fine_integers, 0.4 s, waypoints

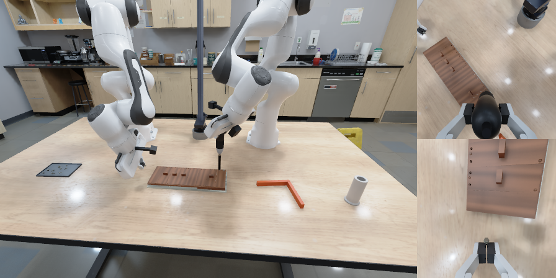R 403 -199 62, -27 28 -92, 96 5 -26, 2. L 362 127 200, -35 -41 -84, -77 64 1, 33. Camera 1050 144 532, -88 -8 -46, -9 100 -1
40270,-19926,6210,-19242,-19556,-191,169,36223,12706,19993,11064,-23588,3172,3298

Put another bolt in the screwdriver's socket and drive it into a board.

37409,-10141,7210,-16656,-20401,-2807,38,36185,12684,19730,10961,-23667,3169,141
